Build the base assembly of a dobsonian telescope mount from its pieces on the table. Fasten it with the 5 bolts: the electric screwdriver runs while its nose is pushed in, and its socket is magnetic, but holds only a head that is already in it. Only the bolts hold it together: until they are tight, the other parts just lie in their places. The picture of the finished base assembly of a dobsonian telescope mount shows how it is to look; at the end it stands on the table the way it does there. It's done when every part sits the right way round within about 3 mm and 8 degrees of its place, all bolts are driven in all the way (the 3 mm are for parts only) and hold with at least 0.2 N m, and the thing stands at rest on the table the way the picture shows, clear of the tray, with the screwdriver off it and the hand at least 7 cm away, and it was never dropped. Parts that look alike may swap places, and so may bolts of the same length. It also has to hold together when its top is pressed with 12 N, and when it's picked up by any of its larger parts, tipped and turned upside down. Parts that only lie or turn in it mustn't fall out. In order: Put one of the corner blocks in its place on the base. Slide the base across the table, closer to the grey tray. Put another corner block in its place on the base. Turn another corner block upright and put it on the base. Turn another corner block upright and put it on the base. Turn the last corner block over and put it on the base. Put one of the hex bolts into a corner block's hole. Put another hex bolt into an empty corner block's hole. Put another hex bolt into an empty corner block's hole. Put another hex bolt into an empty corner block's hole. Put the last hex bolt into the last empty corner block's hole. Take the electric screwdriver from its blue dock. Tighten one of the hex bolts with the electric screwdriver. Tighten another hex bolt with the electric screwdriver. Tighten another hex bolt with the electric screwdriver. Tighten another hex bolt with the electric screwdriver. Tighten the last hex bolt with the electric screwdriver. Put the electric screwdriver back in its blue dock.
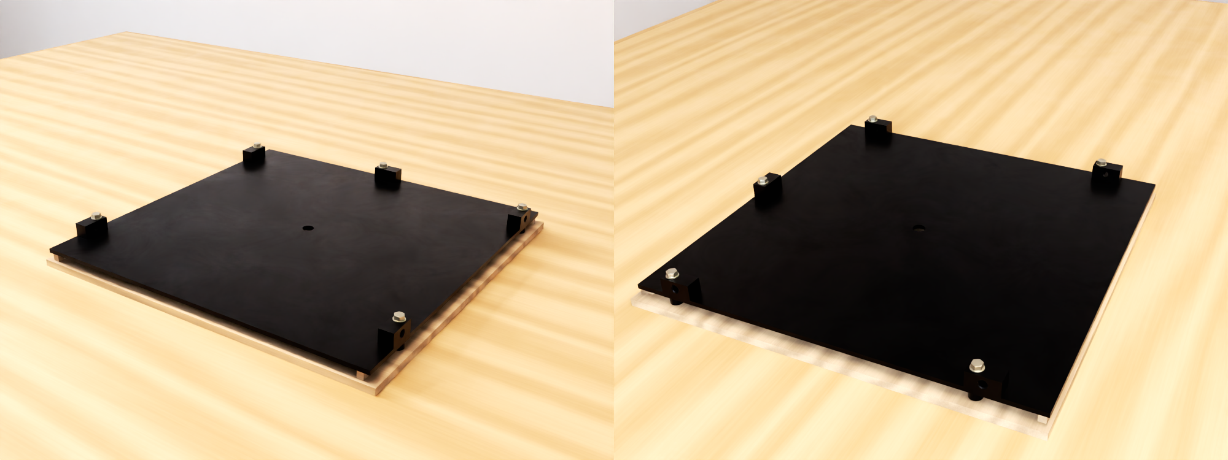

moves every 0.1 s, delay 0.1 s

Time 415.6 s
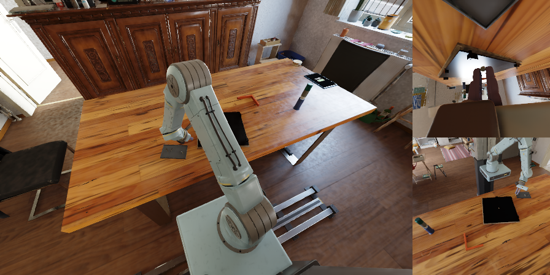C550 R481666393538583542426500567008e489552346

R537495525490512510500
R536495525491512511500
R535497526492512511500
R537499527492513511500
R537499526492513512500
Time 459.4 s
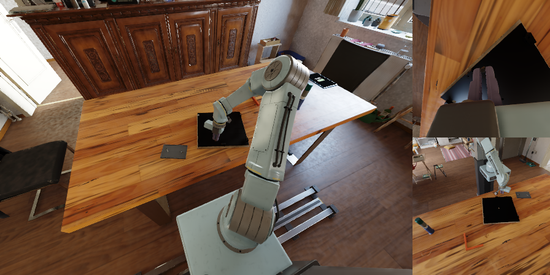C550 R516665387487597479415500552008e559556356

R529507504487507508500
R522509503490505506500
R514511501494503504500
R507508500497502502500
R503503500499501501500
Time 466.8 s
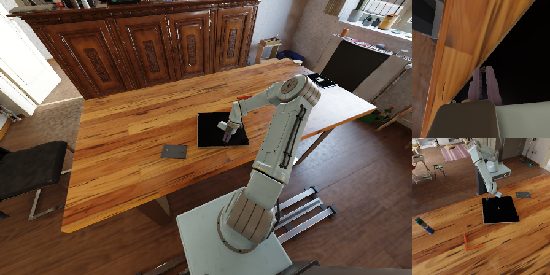C550 R529671389470588462421500561008e575570358

R500503500
R500503500
R500504500
R500505501
R500505500
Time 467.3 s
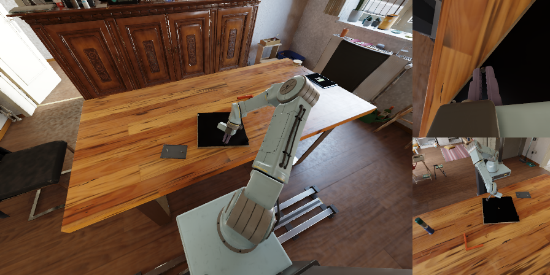C550 R529673389471588462421500561008e575571359

R500505500
R501504500
R500503500
hold
hold
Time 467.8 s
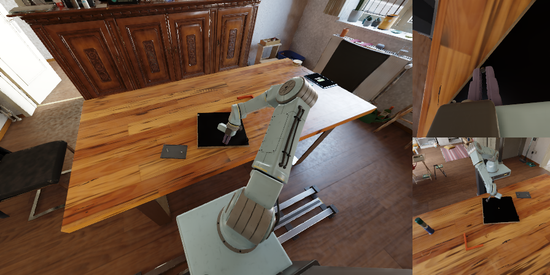C550 R529675389471588462421500561008e575573360

hold
hold
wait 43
R500500500
R500500500500500500514
R500500500500500500504
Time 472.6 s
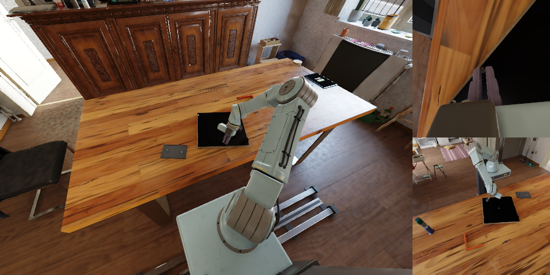C550 R529675389471588462421500561008e575573360

hold
hold
hold
hold
R500500500500500500503
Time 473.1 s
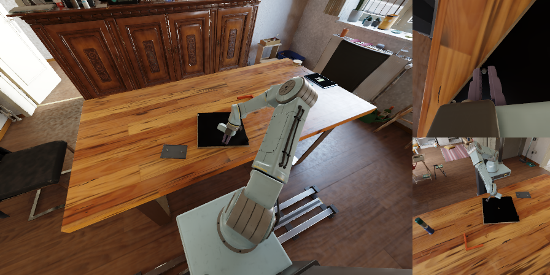C550 R529675389471588462421500561012e575573360

R501499499
R501497499
R501493499
R501490499
R501486500
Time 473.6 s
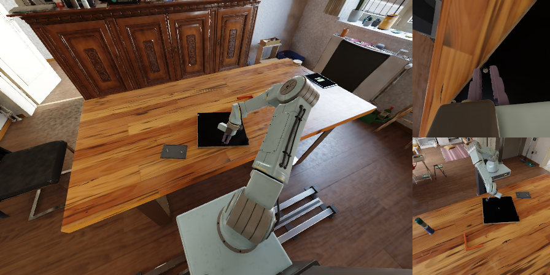C550 R530673388471588462421500561015e576572359

R501486500
R500491500
R500497500
hold
hold
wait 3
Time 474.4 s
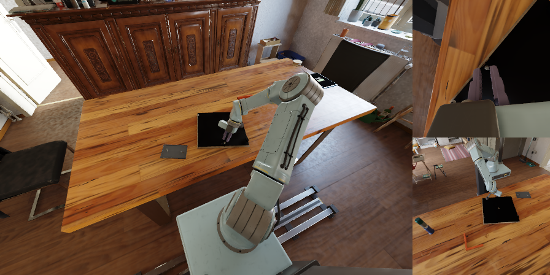C550 R530669388471588462421500561015e576568357

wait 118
R500503500
R499510502
R499515502
R500515501
R501511500
R502505499
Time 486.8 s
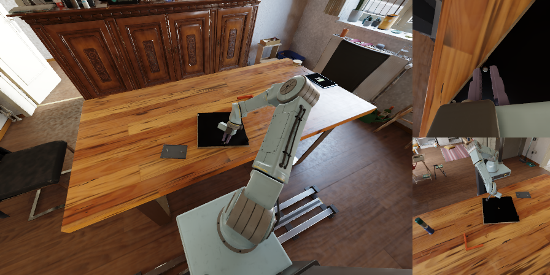C550 R530674389471588462421500561015e576572359

hold
R501500498
R499500498
R499500498
R499500498
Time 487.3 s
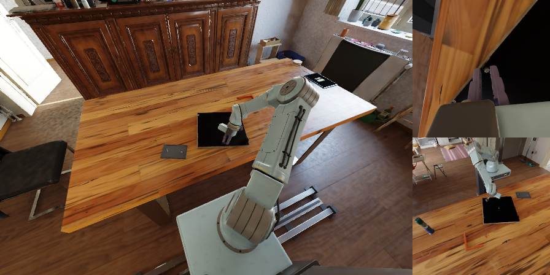C550 R530675388471588462421500561015e576572359

R500500499
hold
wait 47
R499500501
hold
R499496501
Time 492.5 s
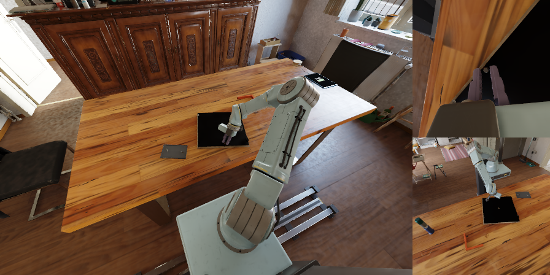C550 R530675388471588462421500561015e576572359

R499490500
R500486500
R500484500
R500488500
hold
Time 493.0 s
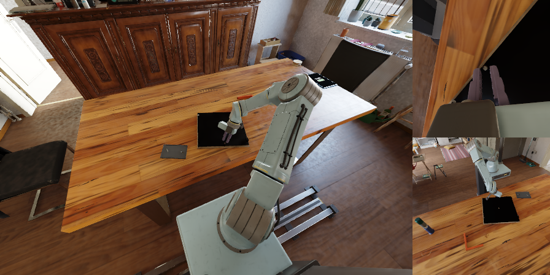C550 R530670388471588462421500561015e575569357

hold
hold
hold
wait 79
R499498500501503499500
R497495500502508498500
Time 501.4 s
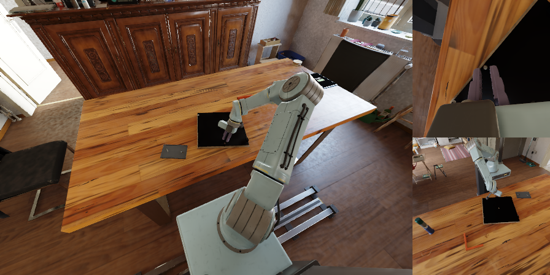C550 R530668388471588462421500562015e575568357

R494494499503512498500
R493496498503516497500
R493497498504518496500
R493498499504518495500
R493499499503518495500
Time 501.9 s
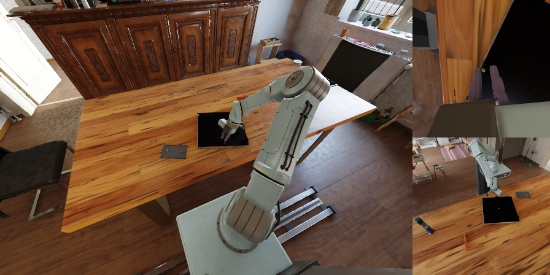C550 R526666388468591476440500580015e574561353

R493499499503519495500
R493499498503518495500
R493499499502518495500
R493499499502518495500
R493499498502518494500
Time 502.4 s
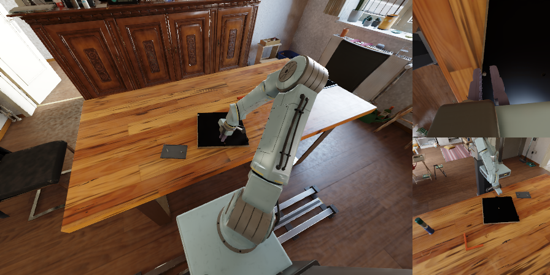C550 R523666387471595491471501596015e566553351

R493500498501519494500
R493500499501519494503
R494500499500518494503
R493500497500518494495
R493500498500518494500
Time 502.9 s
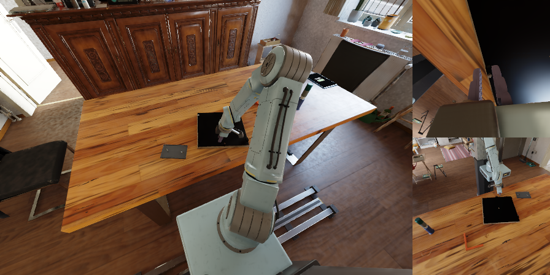C550 R519666386480598501506501600012e551546350

R493500497499518494500
R494500498499518494500
R494500497498518494500
R494500497498518494500
R494500498498518495500
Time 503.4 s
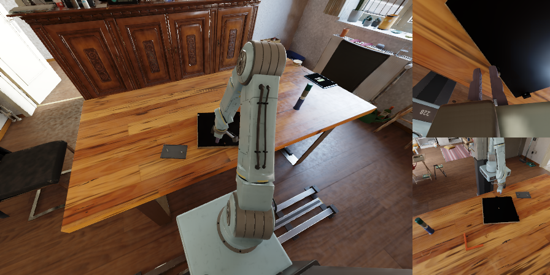C550 R516666385491600503540500592013e534542349

R494500497497518495500
R494500497496519495500
R493500497496518495500
R493500496496518495500
R493500496496518496500
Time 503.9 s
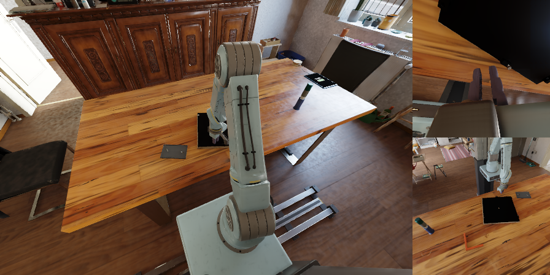C550 R512666383501600498569501572013e519542348

R493501496496518496500
R494501496495518496500
R493500496495518497500
R493500496495518497500
R493500496495518497500
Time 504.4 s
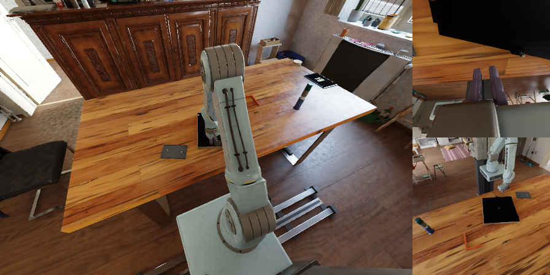C550 R508666381505599489590500545013e510543348

R492501495494518498500
R492501495494518499500
R492501496494518499500
R492500496494518499500
R492500496494519499500
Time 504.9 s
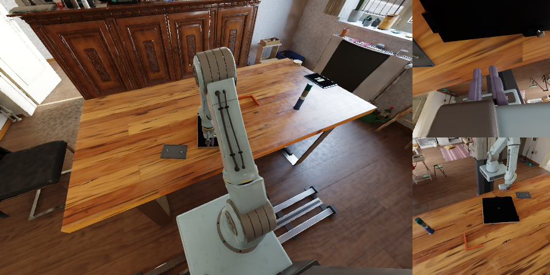C550 R504666379502597477599500512013e505546349

R491500496494519500500
R491501496494518501500
R492501497494518501500
R492501497495518501500
R491501497495518502500
